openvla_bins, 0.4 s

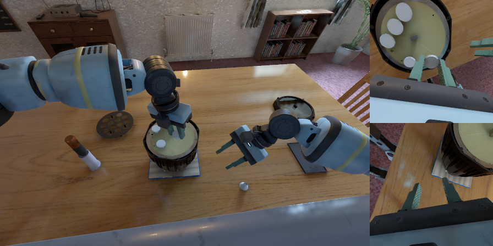R 136 121 535, -62 57 54, -49 -82 30, 48. L -27 32 502, 15 64 75, 87 28 -41, 31. Base. Camera 630, 0 -66 -75

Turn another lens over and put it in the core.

180 174 150 139 196 69 110 133 143 146 125 111 147 1 128 128 128
